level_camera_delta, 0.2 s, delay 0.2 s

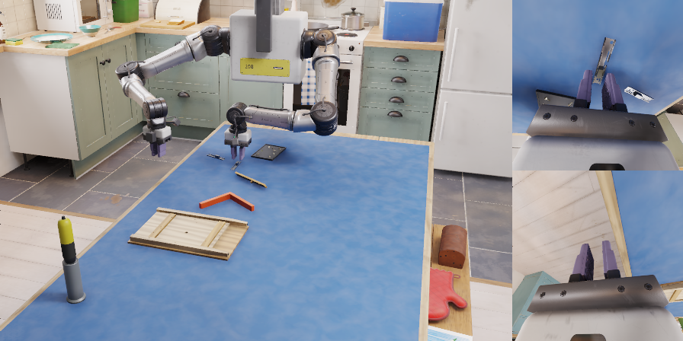R -370 799 1954, 0 100 0, 88 0 -47, 18. L -69 835 2013, 0 100 1, -97 -1 25, 20. Base. Camera 877, 0 41 91, 100 0 0

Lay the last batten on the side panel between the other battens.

R500500500 L514475449500456499525 B500500500
